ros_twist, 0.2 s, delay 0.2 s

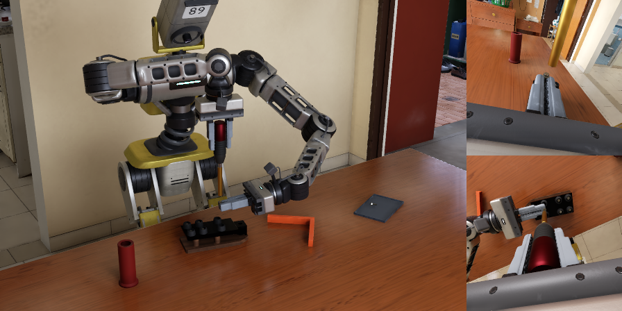R 452 -48 288, 0 0 -100, -11 -99 0, 32. L 454 -40 114, -11 -99 -11, -99 11 0, 4. Base. Camera 1903 -668 916, -84 38 -39, 41 91 0

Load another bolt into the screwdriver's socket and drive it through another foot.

right_twist: {linear: {x: 0.011, y: -0.005, z: -0.023}, angular: {x: 0.00, y: 0.00, z: 0.00}}
right_gripper: {position: 0.022}
left_twist: {linear: {x: 0.000, y: 0.000, z: 0.000}, angular: {x: 0.00, y: 0.00, z: 0.00}}
left_gripper: {position: 0.006}
cmd_vel: {linear: {x: 0.000, y: 0.000}, angular: {z: 0.00}}
